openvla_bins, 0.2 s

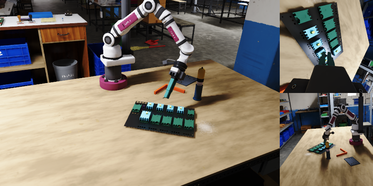R 133 13 1109, -40 91 -3, -51 -25 -83, 6. Camera 621, 2 -88 -47

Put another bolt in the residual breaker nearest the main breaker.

123 129 122 106 174 133 0
